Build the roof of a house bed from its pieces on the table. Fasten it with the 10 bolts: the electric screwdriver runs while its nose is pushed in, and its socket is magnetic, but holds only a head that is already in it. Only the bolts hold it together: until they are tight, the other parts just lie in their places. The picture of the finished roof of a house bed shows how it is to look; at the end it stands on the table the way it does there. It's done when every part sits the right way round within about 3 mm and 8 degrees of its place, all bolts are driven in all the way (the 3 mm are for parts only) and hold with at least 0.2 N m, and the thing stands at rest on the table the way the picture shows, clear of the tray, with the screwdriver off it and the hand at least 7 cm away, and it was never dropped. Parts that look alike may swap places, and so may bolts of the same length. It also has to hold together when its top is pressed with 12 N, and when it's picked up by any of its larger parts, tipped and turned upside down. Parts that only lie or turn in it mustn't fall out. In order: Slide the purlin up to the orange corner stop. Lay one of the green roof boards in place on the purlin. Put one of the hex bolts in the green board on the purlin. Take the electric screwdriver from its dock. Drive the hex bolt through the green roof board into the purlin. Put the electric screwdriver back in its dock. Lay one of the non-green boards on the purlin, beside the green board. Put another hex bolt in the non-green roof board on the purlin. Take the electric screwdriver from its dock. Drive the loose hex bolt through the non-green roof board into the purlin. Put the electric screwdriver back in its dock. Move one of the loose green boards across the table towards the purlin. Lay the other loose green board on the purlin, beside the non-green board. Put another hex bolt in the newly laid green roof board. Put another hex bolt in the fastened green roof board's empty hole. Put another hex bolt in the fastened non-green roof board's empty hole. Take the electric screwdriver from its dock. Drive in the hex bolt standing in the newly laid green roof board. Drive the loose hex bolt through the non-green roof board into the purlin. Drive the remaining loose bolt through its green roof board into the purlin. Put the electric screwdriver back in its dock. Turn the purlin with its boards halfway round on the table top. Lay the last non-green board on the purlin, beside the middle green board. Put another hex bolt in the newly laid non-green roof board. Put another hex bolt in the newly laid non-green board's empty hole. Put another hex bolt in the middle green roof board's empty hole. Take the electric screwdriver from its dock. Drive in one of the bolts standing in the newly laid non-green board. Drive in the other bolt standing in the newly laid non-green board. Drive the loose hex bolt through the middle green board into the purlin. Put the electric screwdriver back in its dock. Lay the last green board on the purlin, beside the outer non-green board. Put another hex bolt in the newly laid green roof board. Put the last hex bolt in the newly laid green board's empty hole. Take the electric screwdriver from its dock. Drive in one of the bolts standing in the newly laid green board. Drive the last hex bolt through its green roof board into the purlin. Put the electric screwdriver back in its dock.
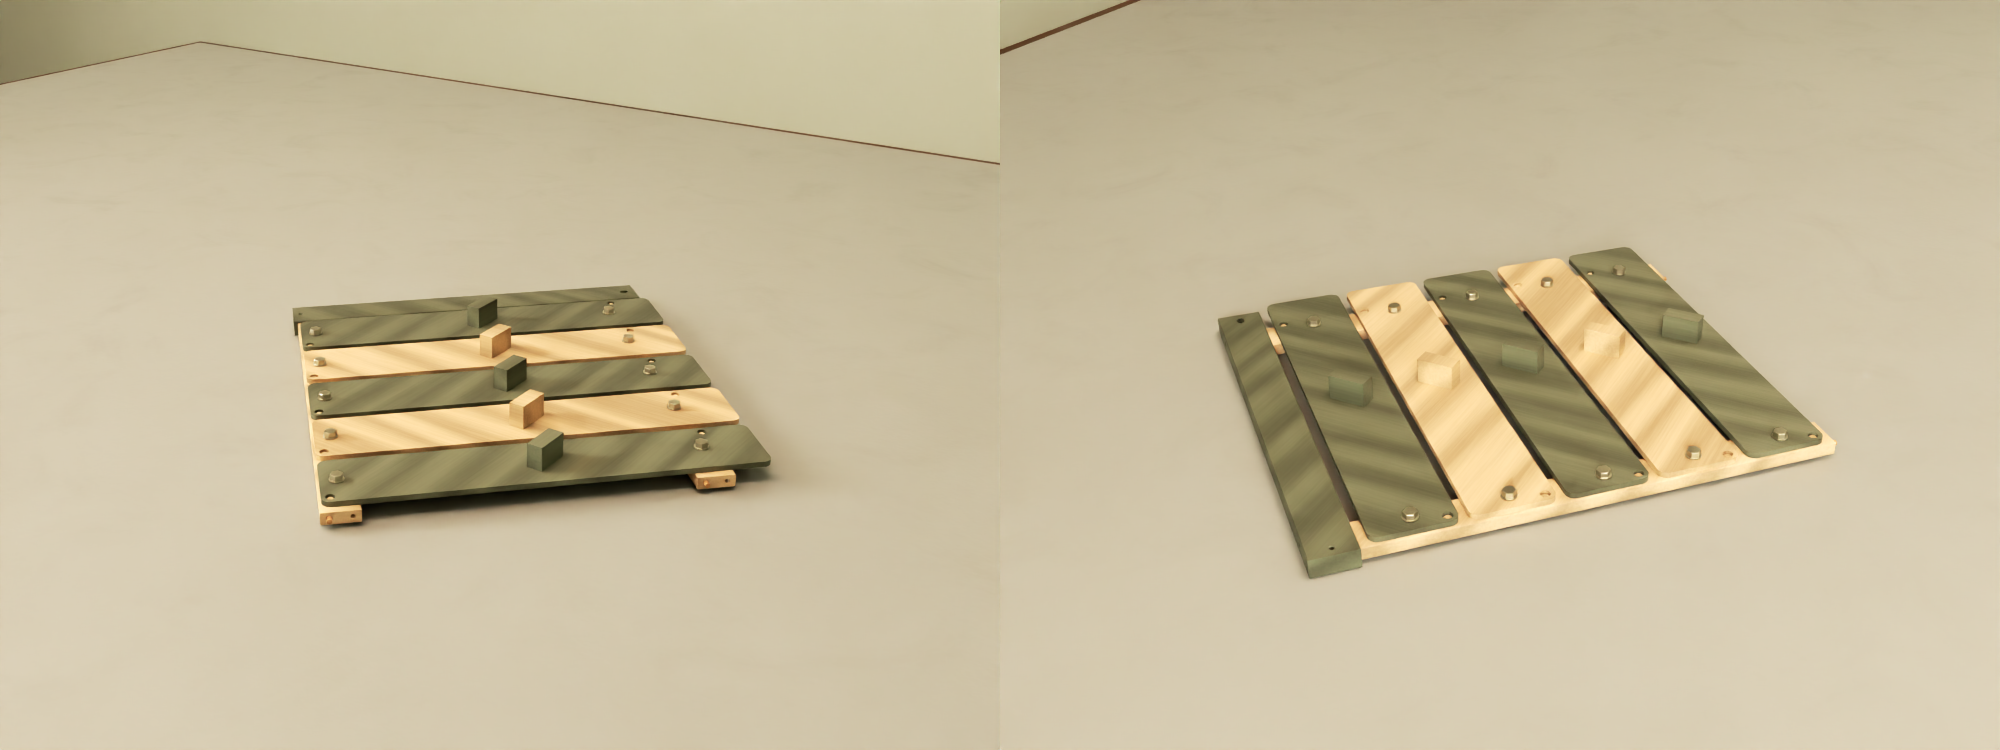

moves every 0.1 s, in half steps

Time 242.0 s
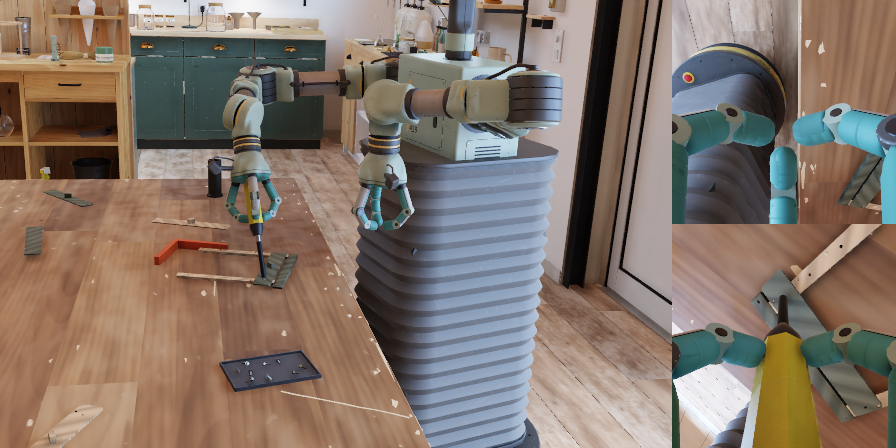C517 R460629667516589458487544589025t500479632i518510632m482510632e453569762 L524616622500600500421500439015t500515633i513492633m487492633e582546584

R509474490513500506500
R513466480523500510500
R516456470529500512500
R519448462534500515500
